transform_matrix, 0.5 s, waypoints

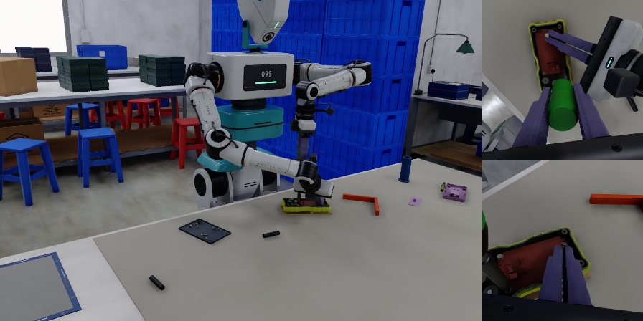R 423 58 799, -37 65 -66, 87 49 0, 3. L 389 -15 945, 0 -1 -100, 87 -50 0, 32. Base. Camera 1413 -984 1401, -78 54 -31, 56 83 3
right matrix: -0.329 0.869 -0.369 0.423 0.575 0.495 0.652 0.058 0.749 0.002 -0.662 0.799; gripper: 0.003
left matrix: 0.501 0.865 0.000 0.389 0.865 -0.501 -0.006 -0.015 -0.005 0.003 -1.000 0.945; gripper: 0.032
base: 0.000 0.000 0.000

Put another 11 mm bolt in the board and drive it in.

right matrix: -0.330 0.870 -0.368 0.424 0.579 0.494 0.648 0.056 0.745 0.001 -0.667 0.805
left matrix: 0.571 0.821 -0.002 0.379 0.821 -0.571 -0.007 0.053 -0.007 0.002 -1.000 0.984; gripper: 0.000
